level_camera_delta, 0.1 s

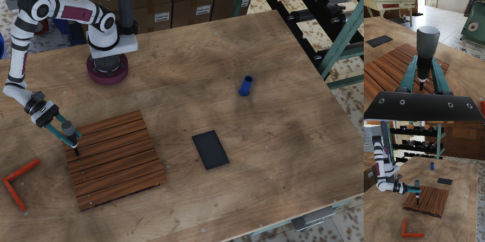R -262 1034 555, 78 31 -54, -57 0 -82, 29. Camera 1210, 7 85 52, 100 -8 0

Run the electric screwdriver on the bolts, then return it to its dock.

R500501500500500500471
